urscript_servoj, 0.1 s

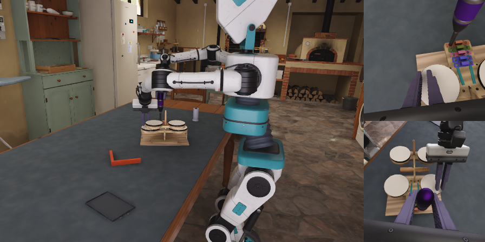R joints 107 40 -119 68 -32 75 92, 538 -177 985, -12 60 -79, 98 20 0, 35. L joints 87 10 -106 66 103 -45 164, 587 -73 854, 19 -46 -87, -92 -38 0, 13. Torso joints 352. Base. Camera -5 1240 1311, 27 -92 -29, -96 -29 4
servoj([1.8716, 0.6976, -2.0803, 1.1827, -0.5661, 1.3033, 1.5976]) # right
rq_move(186) # right
servoj([1.5255, 0.1661, -1.8439, 1.1438, 1.7917, -0.7865, 2.8597]) # left
rq_move(230) # left
set_torso([0.352])
set_base([0.000, 0.000, 0.0000])

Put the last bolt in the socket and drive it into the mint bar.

servoj([1.8617, 0.6961, -2.0810, 1.1778, -0.5646, 1.2998, 1.5920]) # right
rq_move(205) # right
servoj([1.5174, 0.1601, -1.8444, 1.1333, 1.7955, -0.7899, 2.8524]) # left
